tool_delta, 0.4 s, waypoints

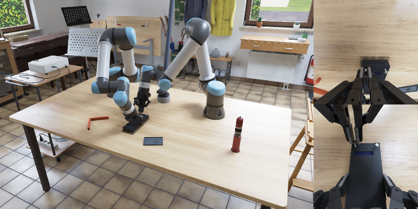R -146 787 1386, 26 82 51, 89 0 -45, 71. L -123 757 1484, -17 93 -32, 89 1 -46, 8. Camera 819, -1 44 90, 100 2 0

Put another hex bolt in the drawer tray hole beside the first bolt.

R500500500500500500489 L501500503500500500499
